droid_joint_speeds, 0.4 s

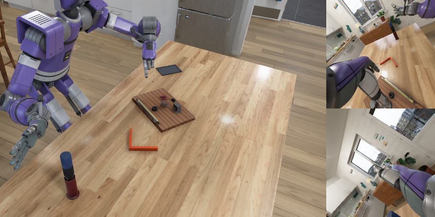R joints 18 37 35 110 -22 -36 144, 478 -613 1047, 98 -16 9, -17 -98 7, 49, tips 68 87 86, 35 146 93, 6 157 98, -23 148 93. L joints 93 30 -44 110 72 -89 4, 498 31 1002, 0 0 -100, -50 87 0, 62, tips 15 6 125, 14 -99 125, 6 -44 74, -10 -40 66. Torso joints 382. Base. Camera 1029 -1063 1717, -28 74 -62, 91 41 8

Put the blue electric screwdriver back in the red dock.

done
